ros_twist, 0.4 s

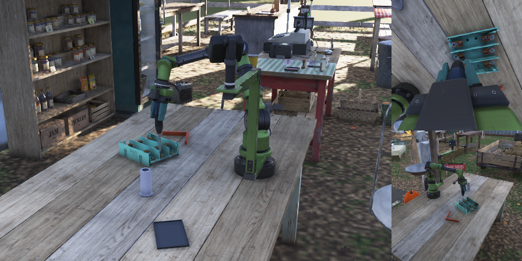R 417 29 194, 9 22 -97, 92 -40 -1, 37. Camera -346 1702 771, 32 -89 -33, -94 -34 1

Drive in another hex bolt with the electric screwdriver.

twist: {linear: {x: 0.003, y: 0.000, z: -0.011}, angular: {x: 0.00, y: 0.00, z: 0.00}}
gripper: {position: 0.028}
